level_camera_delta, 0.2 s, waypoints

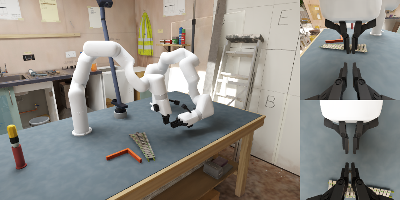R 85 500 1130, 19 98 9, 39 1 -92, 5. L 144 541 1153, -90 19 -38, -39 0 92, 12. Camera 613, -1 31 95, 100 2 0

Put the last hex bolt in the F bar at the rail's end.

R485505505500500500495 L515485505500500500500
